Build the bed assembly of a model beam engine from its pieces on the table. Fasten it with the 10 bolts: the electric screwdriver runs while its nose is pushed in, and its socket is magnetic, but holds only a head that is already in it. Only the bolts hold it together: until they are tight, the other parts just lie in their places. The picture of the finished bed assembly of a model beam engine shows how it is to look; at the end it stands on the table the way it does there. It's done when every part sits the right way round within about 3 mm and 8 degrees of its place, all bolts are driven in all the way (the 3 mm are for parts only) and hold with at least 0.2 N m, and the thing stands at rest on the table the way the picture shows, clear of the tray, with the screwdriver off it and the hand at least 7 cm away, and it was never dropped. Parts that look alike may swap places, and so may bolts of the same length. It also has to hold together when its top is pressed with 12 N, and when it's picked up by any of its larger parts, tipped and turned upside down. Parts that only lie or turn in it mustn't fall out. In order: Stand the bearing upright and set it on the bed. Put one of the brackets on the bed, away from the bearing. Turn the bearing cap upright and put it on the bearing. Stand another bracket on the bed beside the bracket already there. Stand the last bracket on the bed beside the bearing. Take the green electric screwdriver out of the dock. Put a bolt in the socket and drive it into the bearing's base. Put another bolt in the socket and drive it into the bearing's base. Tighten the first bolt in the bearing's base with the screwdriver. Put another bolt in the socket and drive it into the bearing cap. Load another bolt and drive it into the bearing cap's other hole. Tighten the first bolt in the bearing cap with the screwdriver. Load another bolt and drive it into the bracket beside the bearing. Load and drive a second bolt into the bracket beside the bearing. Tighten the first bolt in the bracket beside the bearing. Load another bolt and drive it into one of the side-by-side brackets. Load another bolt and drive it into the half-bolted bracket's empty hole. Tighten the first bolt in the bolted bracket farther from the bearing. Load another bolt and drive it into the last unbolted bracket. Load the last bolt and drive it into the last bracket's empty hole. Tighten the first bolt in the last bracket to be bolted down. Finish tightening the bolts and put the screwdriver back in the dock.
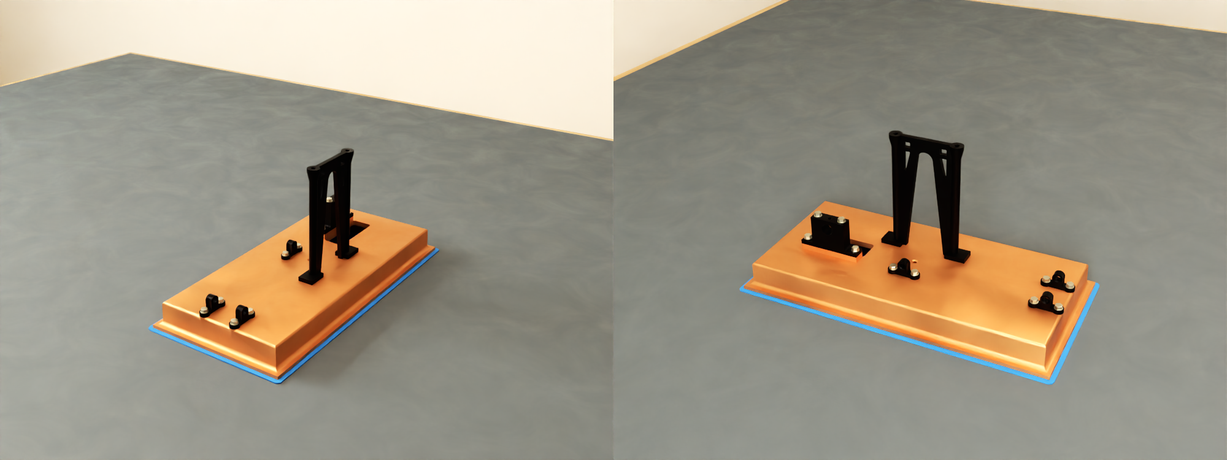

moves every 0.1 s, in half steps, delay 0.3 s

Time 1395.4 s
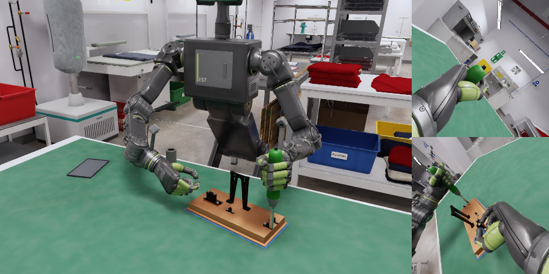C521 R496620465592534520514520403005t518533606i518562608m506543574r490540566l479539559e434590553 L529588420415495447447513584000t535437603i520464570m505465569r491469565l478470563e593610529

L502494502m500489489
L503492505
L503492505
L501490504r498488489
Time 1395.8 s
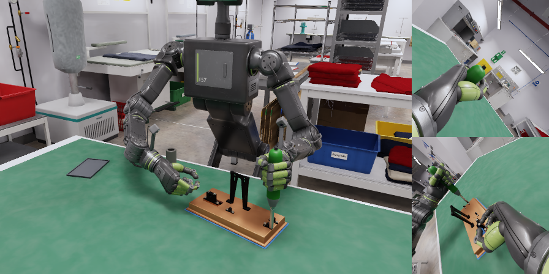C521 R496620465592534520514520403005t518533606i518562608m506543574r490540566l479539559e434590553 L529588420415495447447513584000t535437603i520464570m505465569r491469565l478470563e594610529

L501486504
L499484504
L499480504m500488490
L497482506e516486489
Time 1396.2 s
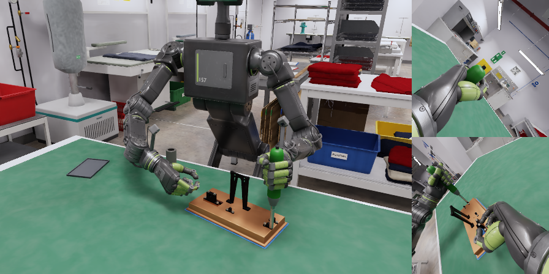C521 R496620465592534520514520403005t518533606i518562608m506543574r490540566l479539559e433590553 L530587420415494447447512584000t535437603i520464570m505466569r491469565l478470563e594610530

L495482507
L488486512
L478492518
L478498518
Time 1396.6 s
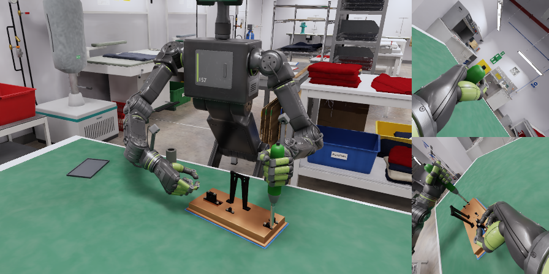C521 R496620465592534520514520403005t518533606i518562608m506543574r490540566l479539559e433590553 L530584420415493448447512584000t535437603i520464570m506465569r491469565l478470563e595609529

L488504512
L495504507
hold
hold
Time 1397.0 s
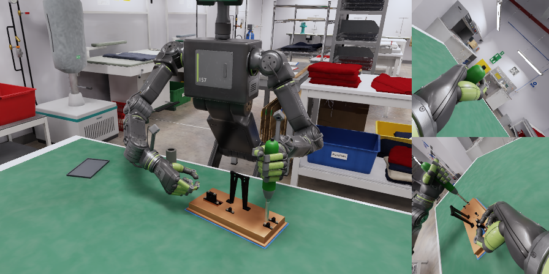C521 R496620465592534520514520403005t518533606i518562608m506543574r490540566l479539559e433590553 L526584423415493447447513584000t535437603i520464570m506465569r491469565l478470563e593610530

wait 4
Li500493485r499488489
hold
hold
Lm499488490
hold
hold
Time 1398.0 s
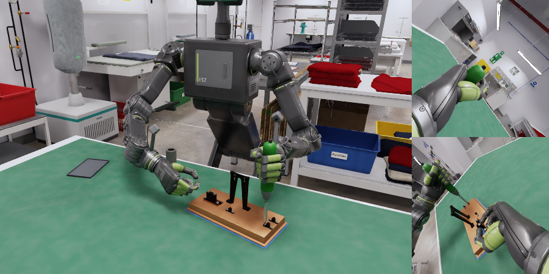C521 R496620465592534520514520403005t518533606i518562608m506543574r490540566l479539559e433590553 L526584424415493448447513584000t535437603i520464569m505465569r491469565l478470563e593611530

Li501492486
hold
hold
hold
Lm500488490
hold
hold
hold
hold
hold
Ll500491484
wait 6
Ll501490485
L502498502
L502500502
L500502502
L500500502
L500500502
L497500504
L495500503
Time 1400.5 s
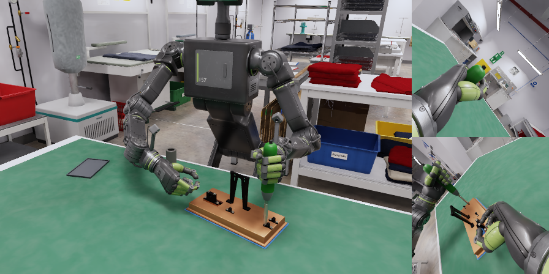C521 R496620465592534520514520403005t518533606i518562608m506543574r490540566l479539559e433590553 L526585423415493448447513584000t535437603i520464569m505465569r491469565l479470563e593611531

L496502501
L496502499
L496500501
L496502501r498487489l500490485
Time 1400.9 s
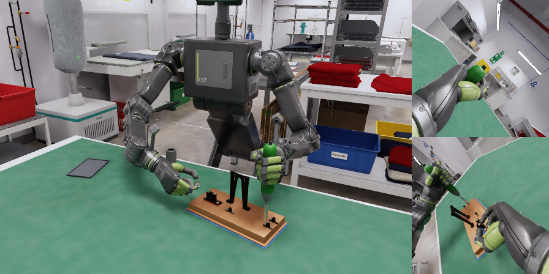C521 R496620465592534520514520403005t518533606i518562608m506543574r490540566l479539559e433590553 L526586423415494448447513584000t535437603i520464569m505465569r491469565l479470563e592611531

L498502502
hold
L500502502
hold
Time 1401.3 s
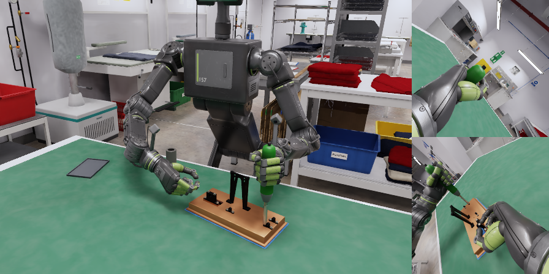C521 R496620465592534520514520403005t518533606i518562608m506543574r490540566l479539559e434590553 L525586423415495448447513584000t535437603i520464569m505465569r491469565l479470563e592611530

hold
hold
hold
hold
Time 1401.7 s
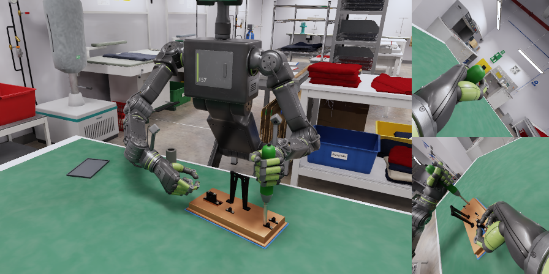C521 R496620465592534520514520403005t518533606i518562608m506543574r490540566l479539559e434590553 L525587423415495448447513584000t535437603i520464569m505465569r491469565l479470563e592611530

hold
hold
hold
hold
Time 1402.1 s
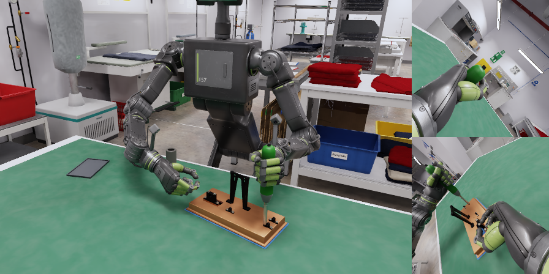C521 R496620465592534520514520403005t518533606i518562608m506543574r490540566l479539559e434590553 L525587423415495448447513584000t535437603i520464569m505465569r491469565l479470563e592611530

L499502504
Lr499487489
hold
L500504502
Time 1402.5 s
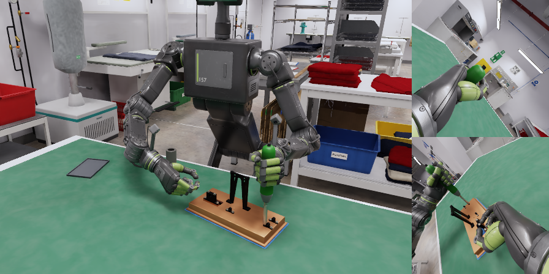C521 R496620465592534520514520403005t518533606i518562608m506543574r490540566l479539559e434590553 L525587423415495448447513584000t535437603i520464569m505465569r491469565l479470563e592611530

hold
Ll499491486
L500504502
Li501492487
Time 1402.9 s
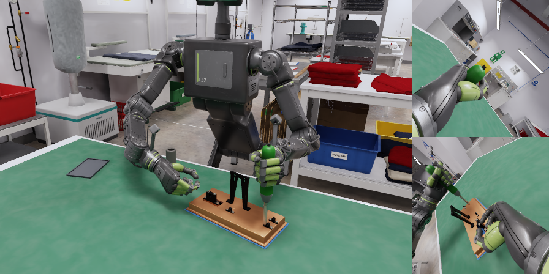C521 R496620465592534520514520403005t518533606i518562608m506543574r490540566l479539559e434590553 L525587423415495448447513584000t535437603i520464569m505465569r491469565l479470563e592611531

Ll500490486
hold
hold
hold
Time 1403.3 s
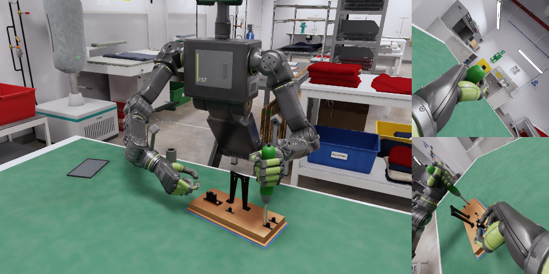C521 R496620465592534520514520403005t518533606i518562608m506543574r490540566l479539559e434590553 L525587423415495448447513584000t535437603i520464570m505465569r491469565l478470563e592611531

hold
hold
Lr498487489
L500504502
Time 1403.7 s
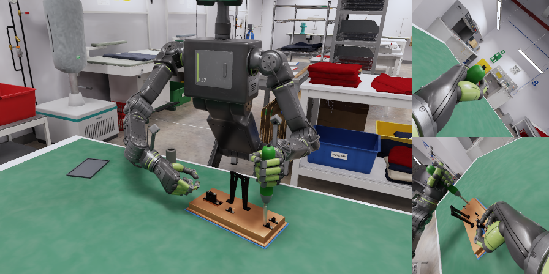C521 R496620465592534520514520403005t518533606i518562608m506543574r490540566l479539559e434590553 L525587423415495448447513584000t535437603i520464570m505465569r491469565l478470563e592611531

Ll501490485
hold
Li501493486
hold
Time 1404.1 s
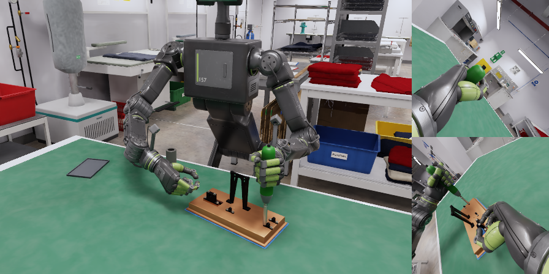C521 R496620465592534520514520403005t518533606i518562608m506543574r490540566l479539559e434590553 L525587423415495448447513584000t535437603i520464570m505465569r491469565l478470563e592611531

hold
hold
L500504502
Ll500491485
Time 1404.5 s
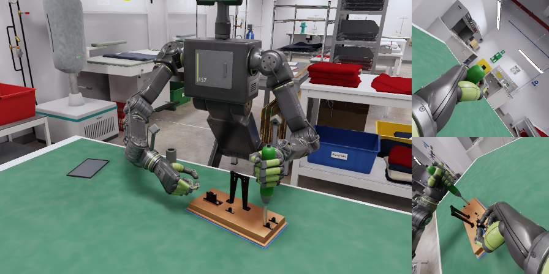C521 R496620465592534520514520403005t518533606i518562608m506543574r490540566l479539559e434590553 L525587423415495448447513584000t535437603i520464570m505465569r491469565l479470563e592611531

hold
hold
hold
L500504502
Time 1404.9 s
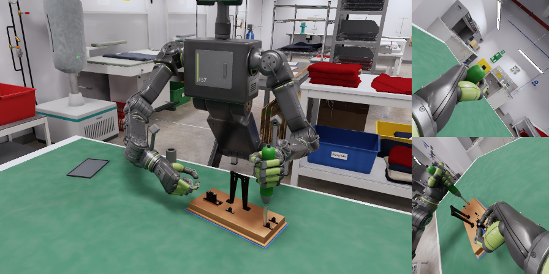C521 R496620465592534520514520403005t518533606i518562608m506543574r490540566l479539559e434590553 L525588423415495448447513584000t535437603i520464570m505465569r491469565l479470563e592612531

hold
hold
Lm500489489
L500504502
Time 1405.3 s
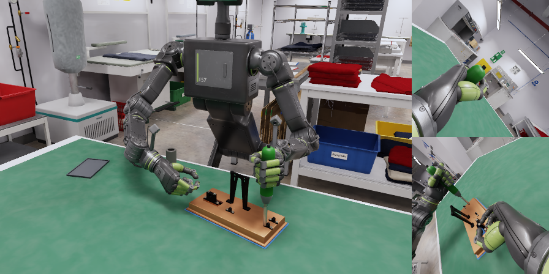C521 R496620465592534520514520403005t518533606i518562608m506543574r490540566l479539559e434590553 L525588423415495448447513584000t535437603i520464570m505465569r491469565l478470563e592612531

hold
hold
hold
hold
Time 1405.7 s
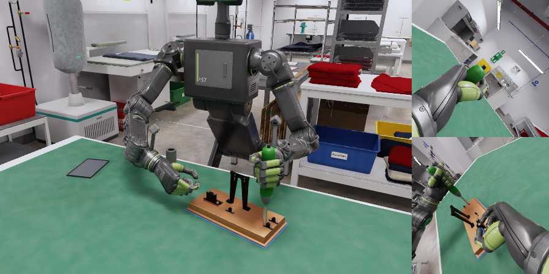C521 R496620465592534520514520403005t518533606i518562608m506543574r490540566l479539559e434590553 L525588423415495447447513584000t535437603i520464570m506465569r491469565l478470563e591612531

hold
Lr498488489
hold
hold
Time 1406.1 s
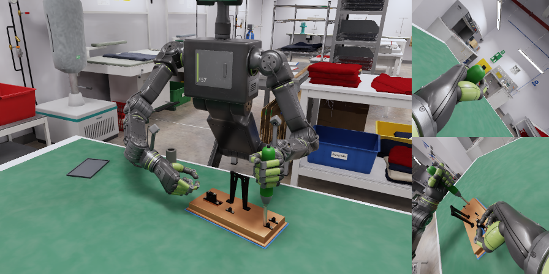C521 R496620465592534520514520403005t518533606i518562608m506543574r490540566l479539559e434590553 L525588423415495447447513584000t535437603i520464570m506465569r491469565l478470563e592612531

hold
L500502502
L500500502
L498498502
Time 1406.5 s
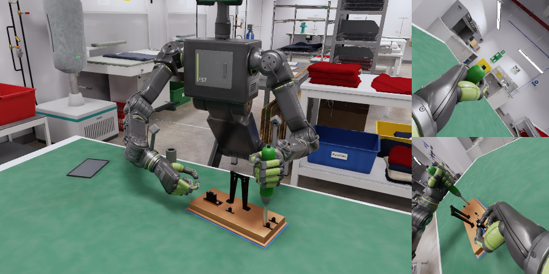C521 R496620465592534520514520403005t518533606i518562608m506543574r490540566l479539559e434590553 L525588423415495448447513584000t535437603i520464570m506465569r491469565l478470563e592612531

L498498502r499488489
L500496502m499488490
Li500493486
L500500502
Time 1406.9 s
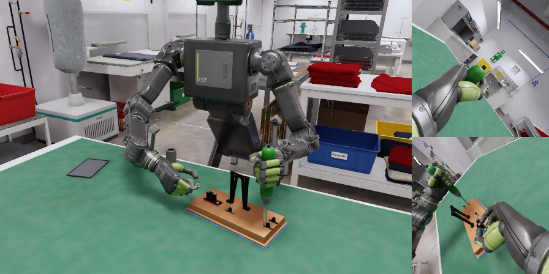C521 R496620465592534520514520403005t518533606i518562608m506543574r490540566l479539559e434590553 L525588423415495447447513584000t535437603i520464570m506465569r491469565l478470563e592611531

L497502504
L497504504
L499504504
L500504502
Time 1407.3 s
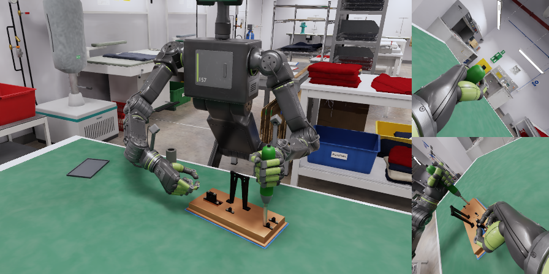C521 R496620465592534520514520403005t518533606i518562608m506543574r490540566l479539559e434590553 L525587423415495447447513584000t535437603i520464570m505465569r491469565l478470563e592611531

L500504502
Li501493485
hold
hold
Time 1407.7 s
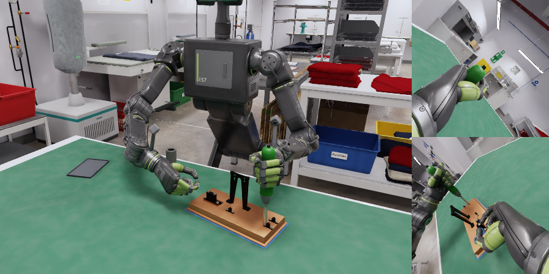C521 R496620465592534520514520403005t518533606i518562608m506543574r490540566l479539559e434590553 L525588423415495447447513584000t535437603i520464570m505465570r491469565l478470563e591612531

hold
hold
Lm500489489
hold
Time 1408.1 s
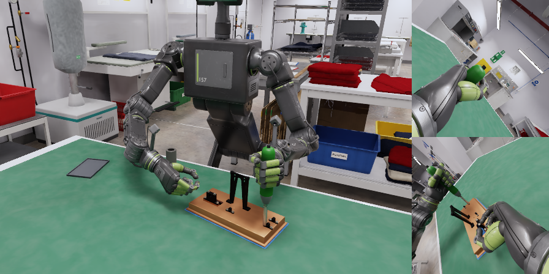C521 R496620465592534520514520403005t518533606i518562608m506543574r490540566l479539559e434590553 L525588423415495447447513584000t535437603i520464570m505465569r491469565l478470563e591612531

hold
L500498502
L501492504
L503492505
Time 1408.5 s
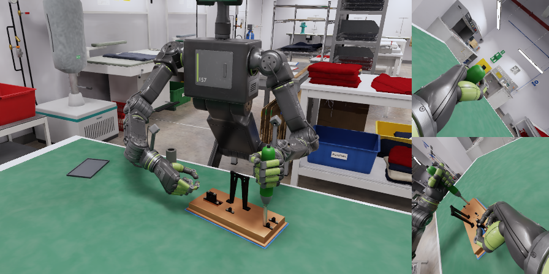C521 R496620465592534520514520403005t518533606i518562608m506543574r490540566l479539559e434590553 L525588423415495448447513584000t535437603i520464570m505466569r491469565l478470563e591612531

L505492505m500488490
L503490505
L501486504
L499484504
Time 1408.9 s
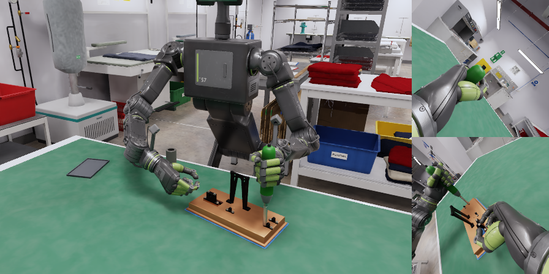C521 R496620465592534520514520403005t518533606i518562608m506543574r490540566l479539559e434590553 L526587423415494448447513584000t535437603i520464569m505466569r491469565l478470563e592612531

L499482504
L497482504
L497480504e519484483
L498480502i501492486
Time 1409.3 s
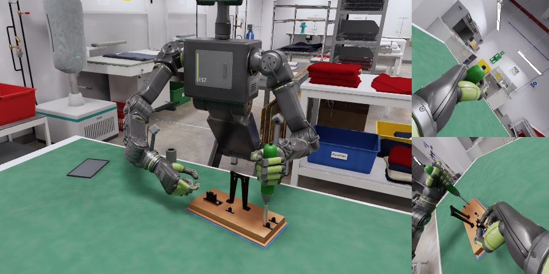C521 R496620465592534520514520403005t518533606i518562608m506543574r490540566l479539559e433590553 L526585423415493447447513584000t535437603i520464569m506465569r491469565l478470563e592611531

L500480502l500491484
L499486504
hold
hold
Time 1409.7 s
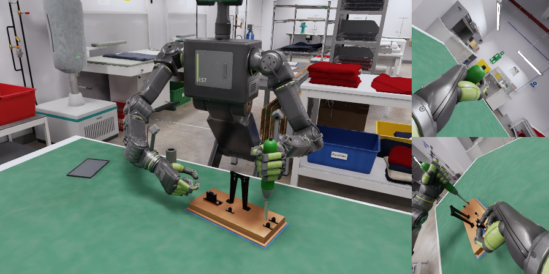C521 R496620465592534520514520403005t518533606i518562608m506543574r490540566l479539559e433590553 L526582423415493448447513584000t535437603i520464569m506465569r491469565l478470563e595609529

hold
Lm499488490
hold
Ll501490485
hold
hold
hold
Lm500488490
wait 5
Ll500490485
hold
hold
Li500492486
hold
hold
hold
Li501492486
hold
hold
hold
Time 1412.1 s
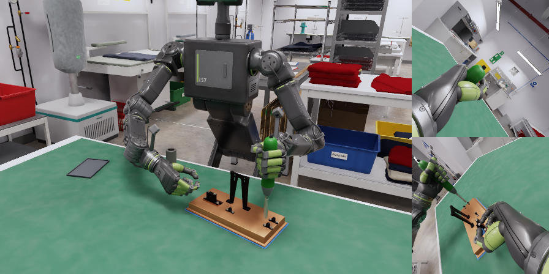C521 R496620465592534520514520403005t518533606i518562608m506543574r490540566l479539559e433590553 L526581424415493448447513584000t535437603i520464570m505465569r491469565l478470563e595609529

hold
Lr498487489
hold
hold
Ll500490486
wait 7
Ll500491485
hold
Li501492487
hold
hold
hold
hold
Lr499487489
hold
hold
hold
hold
hold
Li501492486
hold
hold
hold
hold
hold
hold
L506494513
L516496525
L521500532
L521504530
L511510520
L502514509
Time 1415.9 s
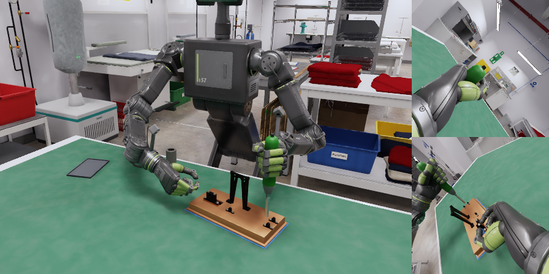C521 R496620465592534520514520403005t518533606i518562608m506543574r490540566l479539559e433590553 L528582427415494447447513584000t535437603i520464570m505465569r491469565l478470563e598609533

L500510502
hold
L499496504
hold
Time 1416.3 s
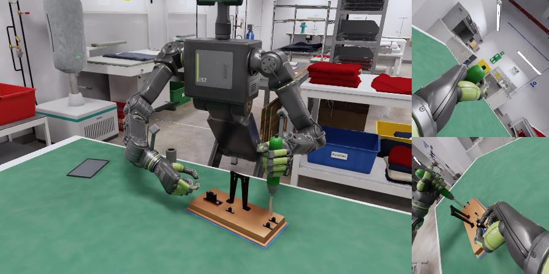C521 R496620465592534520514520403005t518533606i518562608m506543574r490540566l479539559e433590553 L531585430415494448447513584000t535437603i520464570m505465569r491469565l478470563e598611537

Ll501490484
hold
hold
hold
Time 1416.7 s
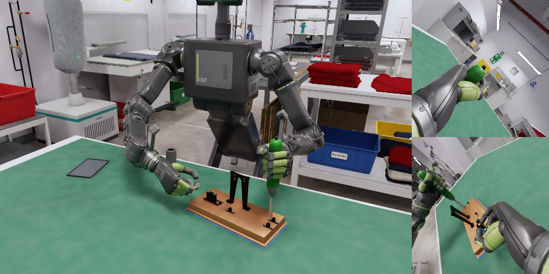C521 R496620465592534520514520403005t518533606i518562608m506543574r490540566l479539559e433590553 L531585430415493448447513584000t535437603i520464570m505465569r491469565l478470563e598611537

Lr498488489
hold
hold
hold
hold
hold
hold
Ll500491485
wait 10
L500498502
L500502500
L500504500
L500502502
L499500504r499487489
L499502504
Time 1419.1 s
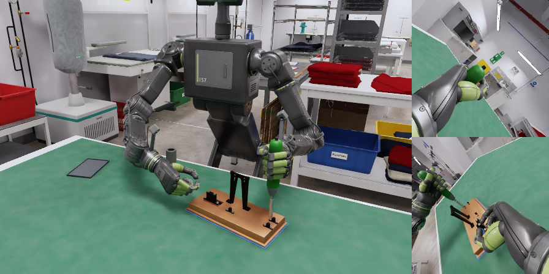C521 R496620465592534520514520403005t518533606i518562608m506543574r490540566l479539559e433590553 L531585430415493448447513584000t535437603i520464570m505465569r491469565l478470563e598611537

L500504502
L498506500l500490485
L496506499
L496506501
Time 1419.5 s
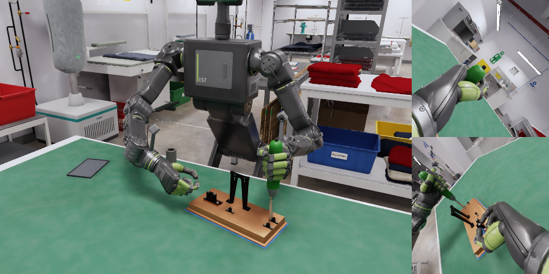C521 R496620465592534520514520403005t518533606i518562608m506543574r490540566l479539559e433590553 L531586430415494448447513584000t535437603i520464570m506465569r491469565l478470563e597612537

L498508502
L498506500
hold
hold
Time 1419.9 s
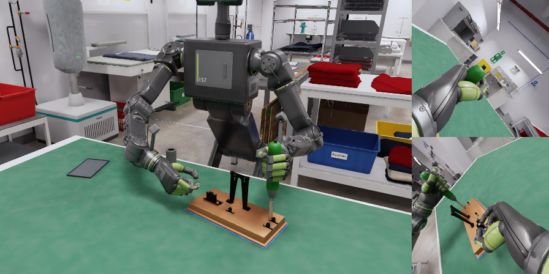C521 R496620465592534520514520403005t518533606i518562608m506543574r490540566l479539559e434590553 L530587429415495448447513584000t535437603i520464570m506465569r491469565l478470563e597611537

hold
L500502502i500493486
Lr498488489
hold
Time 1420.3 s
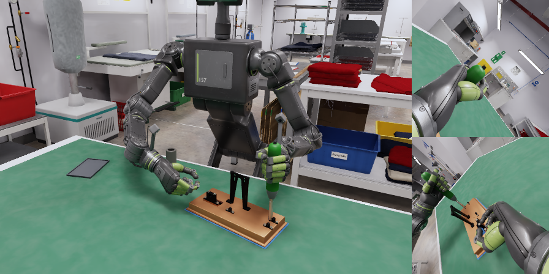C521 R496620465592534520514520403005t518533606i518562608m506543574r490540566l479539559e434590553 L530588429415495447447513584000t535437603i520464570m506465569r491469565l478470563e597612537

hold
hold
hold
Lm499489489
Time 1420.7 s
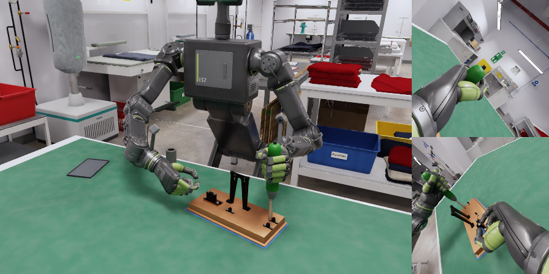C521 R496620465592534520514520403005t518533606i518562608m506543574r490540566l479539559e434590553 L530588429415495447447513584000t535437603i520464570m506465569r491469565l478470563e597612537

Li501493485
hold
L500502502
hold
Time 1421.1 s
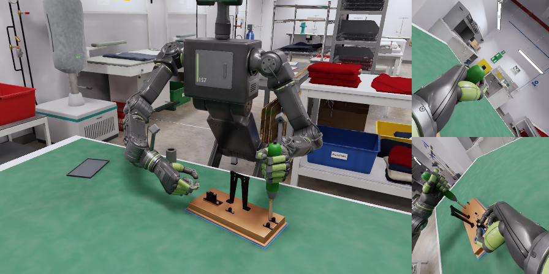C521 R496620465592534520514520403005t518533606i518562608m506543574r490540566l479539559e434590553 L530588429415495447447513584000t535437603i520464570m505465569r491469565l478470563e597612537

hold
hold
Lm500488490
hold
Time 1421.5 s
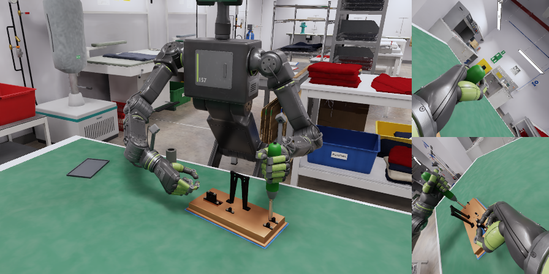C521 R496620465592534520514520403005t518533606i518562608m506543574r490540566l479539559e434590553 L530588429415495447447513584000t535437603i520464570m505465569r491469565l478470563e597612537

hold
hold
L500502502
Lr499488488
